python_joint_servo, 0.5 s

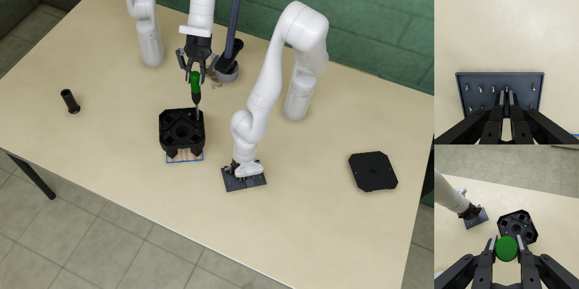R joints 34 11 -44 100 41 63 100, 335 37 1102, 51 12 -85, 21 -98 0, 31. L joints 4 37 -10 118 13 26 -62, 436 258 794, 0 0 -100, 62 -79 0, 5. Camera 1017 433 1987, -47 -22 -85, -43 90 1
right.servo_j([0.585, 0.192, -0.762, 1.743, 0.711, 1.093, 1.748])
right.gripper.move(0.031)
left.servo_j([0.065, 0.641, -0.171, 2.061, 0.235, 0.460, -1.078])
left.gripper.move(0.005)

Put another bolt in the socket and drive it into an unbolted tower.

right.servo_j([0.589, 0.196, -0.760, 1.762, 0.722, 1.077, 1.731])
right.gripper.move(0.000)
left.servo_j([0.071, 0.655, -0.163, 2.064, 0.238, 0.442, -1.082])
left.gripper.move(0.008)
